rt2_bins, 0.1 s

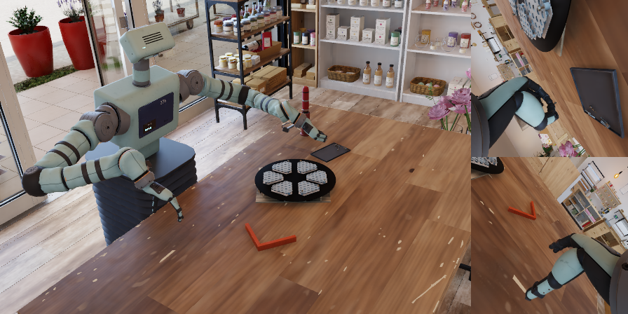R 454 -319 149, 1 0 -100, 98 17 1, 81, tips 13 -11 103, 18 87 105, 3 89 105. L 590 482 93, 44 75 -49, -80 57 17, 0, tips 15 -34 90, 16 -45 91, 6 -37 57. Base. Camera 1399 -1148 1007, -55 69 -48, 80 59 -7

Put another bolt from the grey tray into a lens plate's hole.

0 128 128 128 128 128 128 0 128 128 128 128 128 128 128 128 128 128 127 128 128 128 126 255 128 128 128 128 128 128 128 128 128 128 128 128
